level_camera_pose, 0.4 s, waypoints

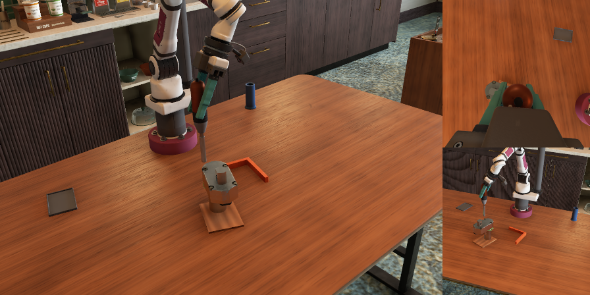R -83 429 958, -38 90 -20, -47 0 88, 36. Camera 737, -3 49 87, 100 5 0
R479607489462590480453500588036

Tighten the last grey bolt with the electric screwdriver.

R479608490462590480453500588000
